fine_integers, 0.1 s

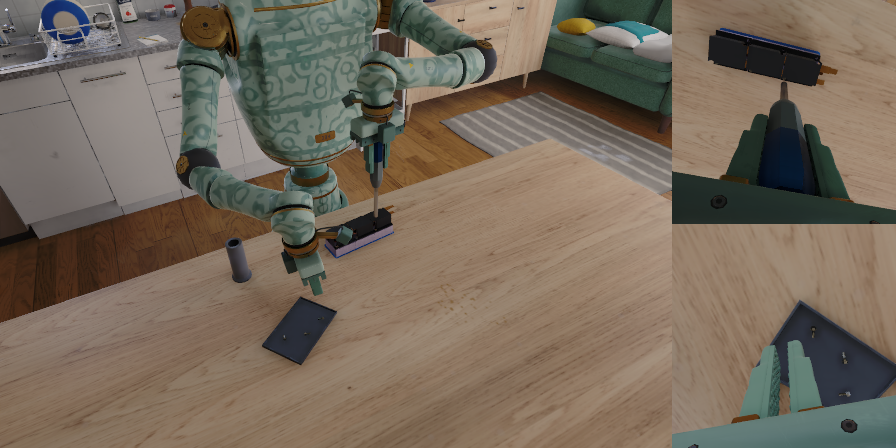R 531 -211 836, 0 14 -99, 99 -17 -2, 9. L 388 20 987, -1 0 -100, -7 100 0, 29. Base. Camera 1135 -427 1517, -71 32 -63, 45 89 -5
53095,-21148,83610,-23201,-19550,-1404,922,38801,2002,98710,1145,-31333,8,2881,0,0,0

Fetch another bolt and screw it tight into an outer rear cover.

55525,-22716,82962,-24101,-19946,-111,961,38790,2005,98787,1143,-31327,19,0,13,15,-2
